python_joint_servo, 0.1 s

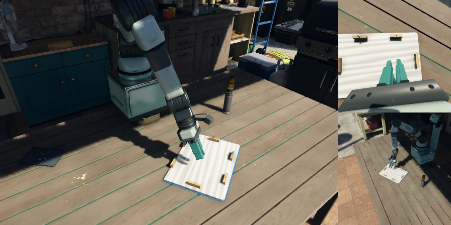R joints 28 53 28 128 18 -22 108, 455 -12 80, 44 16 -88, 61 -78 15, 13. Camera 930 -479 697, -69 47 -55, 56 83 1
arm.servo_j([0.483, 0.920, 0.492, 2.230, 0.313, -0.379, 1.878])
arm.gripper.move(0.013)

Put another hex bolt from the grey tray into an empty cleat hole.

arm.servo_j([0.492, 0.852, 0.384, 2.237, 0.315, -0.285, 1.799])
